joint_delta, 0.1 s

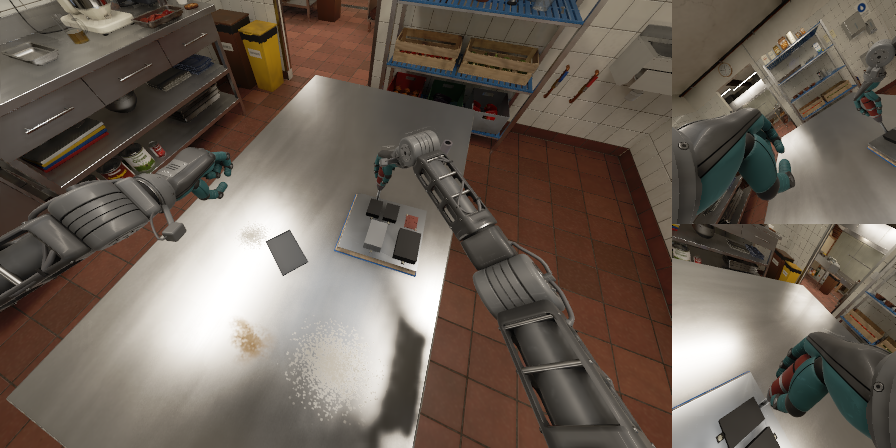R joints 65 15 -48 50 46 -62 13, 760 -152 915, -5 7 -100, 98 20 -4, 26, tips 15 23 124, 23 63 125, 6 66 125, -10 43 56. L joints 80 77 -76 125 48 -39 48, 570 240 1109, 47 -18 -86, -81 29 -50, 4, tips 18 -33 107, 18 -61 108, 6 -43 74, -10 -40 66. Torso joints 331. Base. Head 0 58. Camera 229 0 1480, 52 0 -85, 0 -100 0

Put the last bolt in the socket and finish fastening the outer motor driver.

R495501499501499504500485t501530490i499491497m499481491r500499501 L500501500501501500500499t500501500i500500500m500501499r500500500
